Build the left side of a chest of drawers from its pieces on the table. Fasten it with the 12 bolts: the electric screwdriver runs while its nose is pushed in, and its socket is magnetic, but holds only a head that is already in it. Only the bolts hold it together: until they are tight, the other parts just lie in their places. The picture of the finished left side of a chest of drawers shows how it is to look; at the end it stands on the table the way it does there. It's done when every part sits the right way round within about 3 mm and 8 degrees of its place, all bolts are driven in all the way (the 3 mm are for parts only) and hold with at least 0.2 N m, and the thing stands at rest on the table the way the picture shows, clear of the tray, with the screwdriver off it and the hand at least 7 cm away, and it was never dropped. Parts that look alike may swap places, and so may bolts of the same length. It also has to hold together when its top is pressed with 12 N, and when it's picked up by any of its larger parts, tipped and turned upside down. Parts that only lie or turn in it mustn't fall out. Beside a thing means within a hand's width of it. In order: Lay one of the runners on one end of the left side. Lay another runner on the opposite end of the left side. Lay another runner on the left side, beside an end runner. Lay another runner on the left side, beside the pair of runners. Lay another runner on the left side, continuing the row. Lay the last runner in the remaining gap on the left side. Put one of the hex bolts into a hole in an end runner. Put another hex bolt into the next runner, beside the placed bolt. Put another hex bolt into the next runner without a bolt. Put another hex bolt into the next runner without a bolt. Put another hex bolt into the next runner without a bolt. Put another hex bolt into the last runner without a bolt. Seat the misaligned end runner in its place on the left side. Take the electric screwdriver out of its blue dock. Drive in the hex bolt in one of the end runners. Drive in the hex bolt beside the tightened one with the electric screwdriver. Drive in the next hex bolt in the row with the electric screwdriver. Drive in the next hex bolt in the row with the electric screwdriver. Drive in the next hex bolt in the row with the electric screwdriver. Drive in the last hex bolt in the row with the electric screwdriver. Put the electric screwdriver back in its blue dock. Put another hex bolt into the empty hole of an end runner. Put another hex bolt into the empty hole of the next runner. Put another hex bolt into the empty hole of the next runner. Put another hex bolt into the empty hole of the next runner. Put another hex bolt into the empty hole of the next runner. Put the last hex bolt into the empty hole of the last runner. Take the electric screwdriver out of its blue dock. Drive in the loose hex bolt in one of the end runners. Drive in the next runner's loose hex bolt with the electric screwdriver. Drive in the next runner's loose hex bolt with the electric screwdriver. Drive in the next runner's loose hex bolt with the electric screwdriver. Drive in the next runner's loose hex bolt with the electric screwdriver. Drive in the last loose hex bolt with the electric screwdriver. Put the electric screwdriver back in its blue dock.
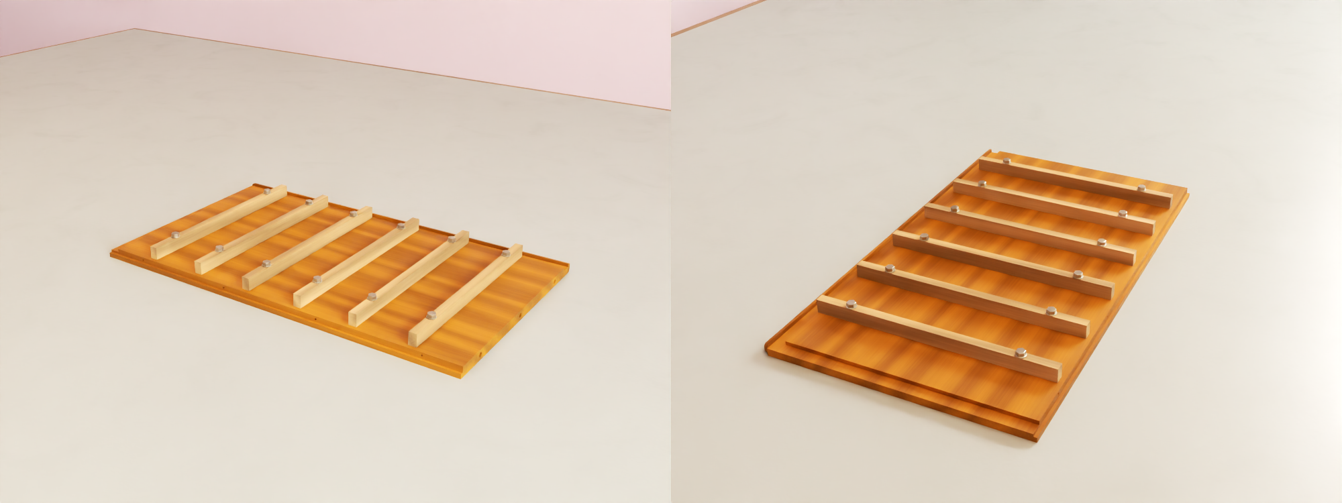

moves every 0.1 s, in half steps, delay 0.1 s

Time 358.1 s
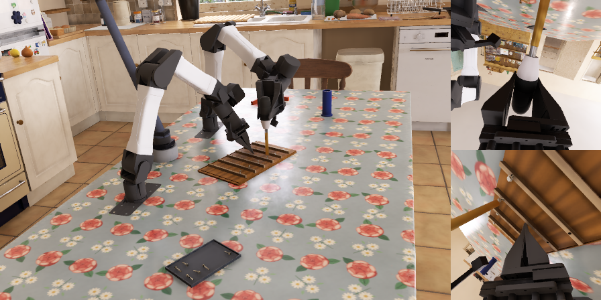C523 R510655608550586503414550492000 L519619592456516412589500455036

L501488491
L500490494494504496500
L500494496
L499498496497502497500
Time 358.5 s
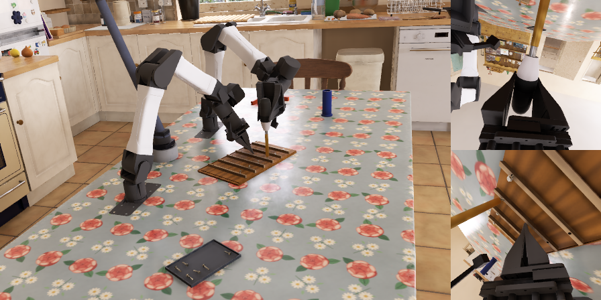C523 R510655608550586503414550492000 L519620592456516412589500455036

L497500497
L497496499499500496500
L496496501500500496500
L494498502
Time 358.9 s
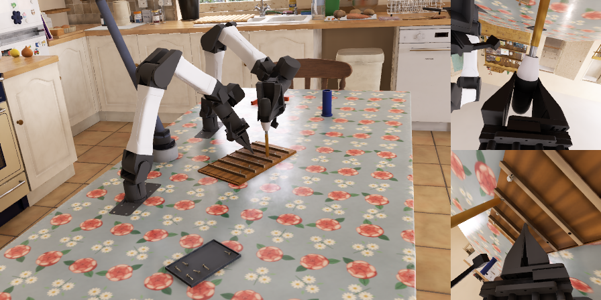C523 R510655608550586503414550492000 L519620592456516412589499455036

L497500503501498497500
hold
hold
L496500501
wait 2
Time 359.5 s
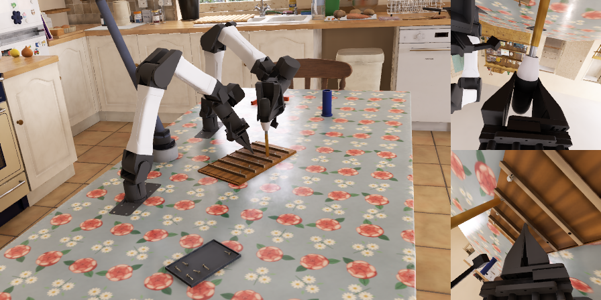C523 R510655608550586503414550492000 L519620592456517412589499455036

L504502500502496499500
L513504499503496501500
L512500502
L506492504498500501500
L501490508497500499500
L498492512
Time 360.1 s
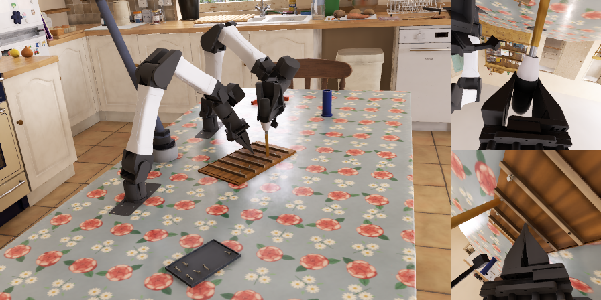C523 R510655608550586503414550492000 L519620592456517412589499455036

L495494509
L491492504499500498500
L490490497499498498500
L492492497
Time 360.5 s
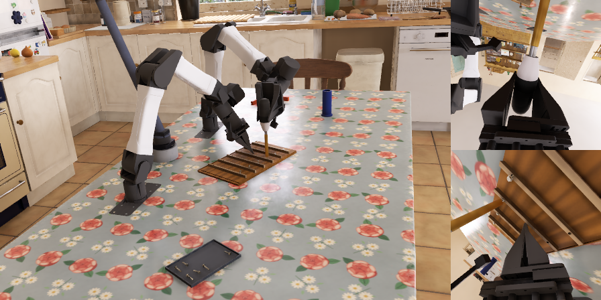C523 R510655608550586503414550492000 L518621592456517412589499455036

L494494491
L500496485
L506496487498502501500
L512496491
